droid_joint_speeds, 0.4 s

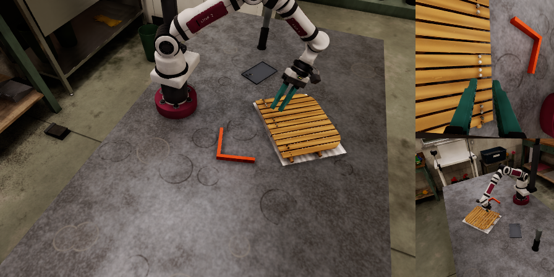R joints -21 52 80 -47 88 -115, 394 58 81, -24 -46 -85, -80 -41 44, 26. Camera 403 -648 745, -23 56 -79, 93 38 0

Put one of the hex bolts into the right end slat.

[-0.94, -0.20, 0.89, -0.83, -0.42, 1.25, 0.61]
